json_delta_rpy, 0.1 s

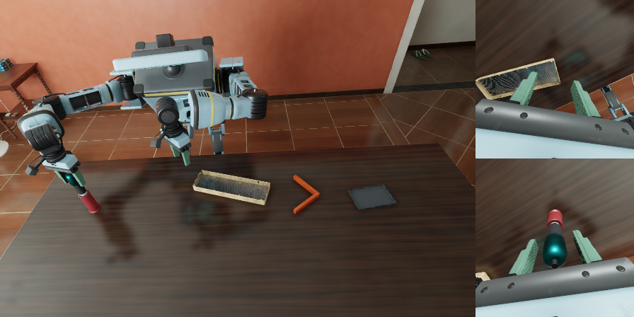R 576 -349 176, 2 0 -100, -26 -97 0, 62. L 511 52 202, 0 0 -100, -72 -70 0, 60. Base. Camera 1241 318 887, -72 -6 -69, 0 100 -8

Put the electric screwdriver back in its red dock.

{"right": {"position": {"x": 0.0, "y": -0.1, "z": 13.9}}}
